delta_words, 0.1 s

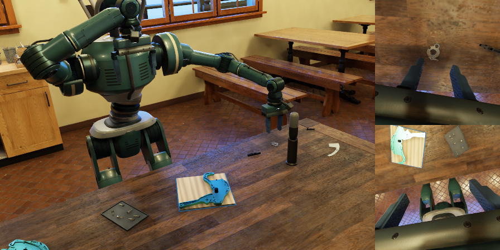R -187 270 1072, 0 100 0, -87 0 -49, 110. L 350 655 1411, 0 100 1, -94 0 -34, 48. Base. Camera 740, -3 39 92, 100 7 0

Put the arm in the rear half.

R right 0 L right 6 down 22 away 7 tipaway 0
